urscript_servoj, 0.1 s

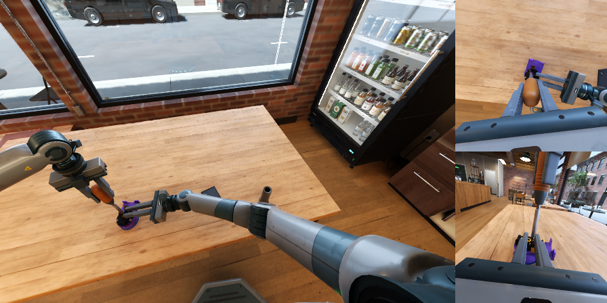R joints 37 -7 -76 55 133 -27 76, 494 374 74, 0 98 -18, 100 0 0, 17. L joints 55 67 -62 117 -104 92 -112, 499 405 212, 1 0 -100, 38 -93 0, 34. Torso joints 814. Base. Camera 135 -6 779, 68 -9 -73, -13 -99 0
servoj([0.6410, -0.1193, -1.3251, 0.9662, 2.3133, -0.4649, 1.3336]) # right
rq_move(221) # right
servoj([0.9591, 1.1700, -1.0777, 2.0372, -1.8146, 1.5995, -1.9465]) # left
rq_move(186) # left
set_torso([0.814])
set_base([0.000, 0.000, 0.0000])

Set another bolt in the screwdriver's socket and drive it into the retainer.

servoj([0.9567, 1.1699, -1.0784, 2.0361, -1.8166, 1.5968, -1.9471]) # left
rq_move(206) # left
set_base([0.000, 0.000, -0.0001])
